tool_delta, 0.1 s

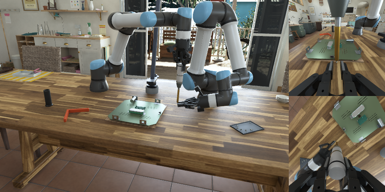R 201 273 1144, -1 100 -1, -52 1 85, 35. L 223 492 1133, -94 24 25, 26 0 97, 18. Camera 1338, 0 37 93, 100 -1 0

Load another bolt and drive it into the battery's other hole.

R500501493500500500488 L500500496
